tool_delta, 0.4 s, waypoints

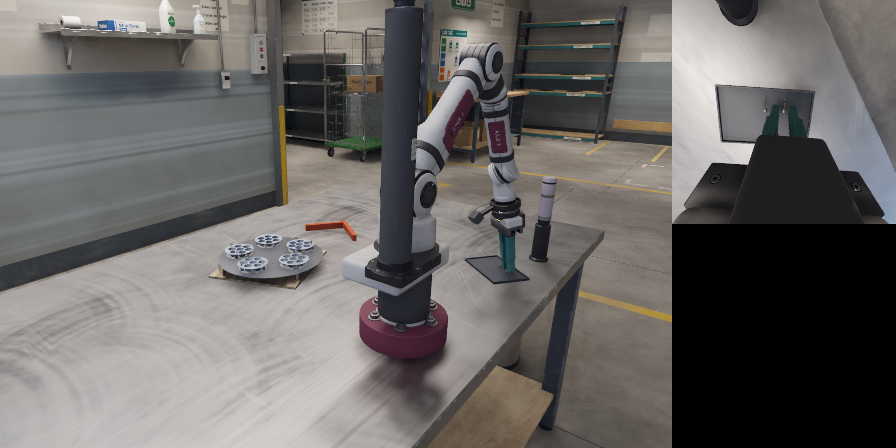R 424 486 1079, 17 99 4, 20 0 -98, 13. Camera 510, 0 33 94, 100 1 0

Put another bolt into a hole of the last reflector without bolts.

R498500508500500500493
